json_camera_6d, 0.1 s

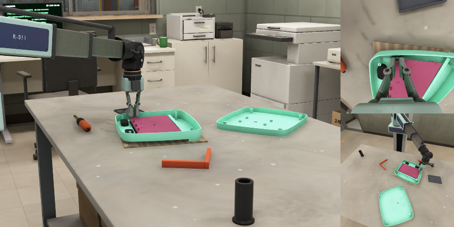R -136 -4 1843, 1 97 23, 93 -9 34, 8. Base. Camera 473, -1 -97 -23
{"arm": {"position": [-0.136, -0.004, 1.843], "rotation": [-0.355, -0.214, 0.910, 0.935, -0.095, 0.342], "gripper": 0.008}, "base": [0.000, 0.000, 0.000]}

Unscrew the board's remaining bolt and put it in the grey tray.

{"arm": {"position": [-0.136, -0.002, 1.843], "rotation": [-0.274, -0.221, 0.936, 0.962, -0.076, 0.264], "gripper": 0.009}, "base": [0.000, 0.000, 0.000]}
